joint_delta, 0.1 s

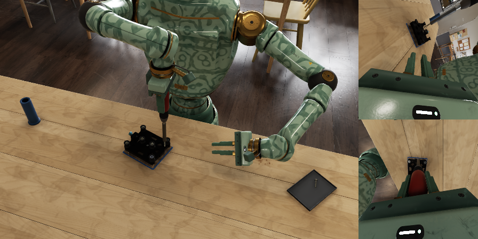R joints 124 1 -95 72 -105 113 -57, 508 48 280, -1 0 -100, 100 1 -1, 34. L joints 63 67 -74 94 -47 68 -72, 469 221 93, 0 -94 -34, -67 -26 69, 16. Torso joints 238. Base. Camera 1168 294 917, -68 -20 -71, -30 95 2

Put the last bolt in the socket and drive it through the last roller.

R504512488494508497393466 L541526469496458521678500 B500500500
